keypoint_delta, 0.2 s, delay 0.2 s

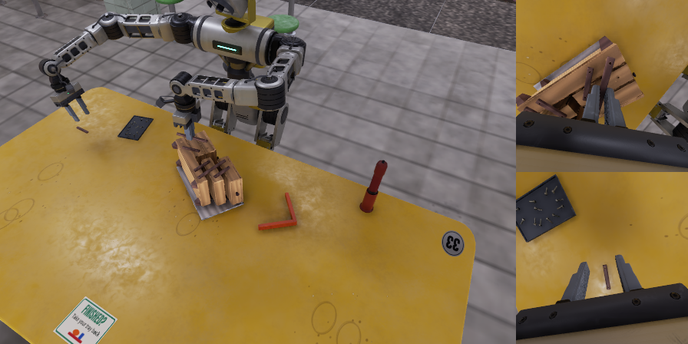R -721 899 1160, 25 96 -12, -47 1 -88, 42. L -237 826 951, -1 100 0, 32 1 95, 9. Base. Camera 1008, 0 73 68, 100 0 0

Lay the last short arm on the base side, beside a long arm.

R469535516445511527441509529 L500511500501500491506500508 B500500500
